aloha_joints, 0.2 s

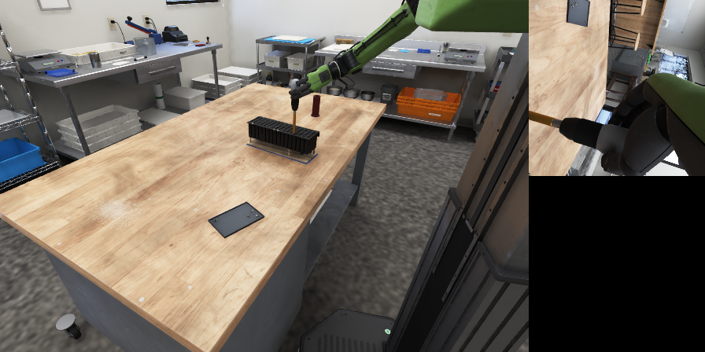R joints -35 64 66 47 -20, 364 -556 281, 84 -28 -47, 31 95 -2, 27, tips 14 25 124, 24 68 125, 6 67 126, -10 43 56. Torso joints 939. Base. Camera 260 526 606, 17 -82 -54, -98 -20 0
[-0.606, 1.110, 1.147, 0.817, -0.357, 0.28, 0.014, 0.025, 0.124, 0.024, 0.068, 0.125, 0.006, 0.067, 0.126, -0.010, 0.043, 0.056, 0.939, 0.000, 0.000, 0.000]

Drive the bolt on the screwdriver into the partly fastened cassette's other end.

[-0.613, 1.123, 1.146, 0.835, -0.356, 0.13, 0.016, 0.044, 0.119, 0.023, 0.058, 0.123, 0.006, 0.059, 0.123, -0.010, 0.043, 0.056, 0.938, 0.000, 0.000, 0.000]
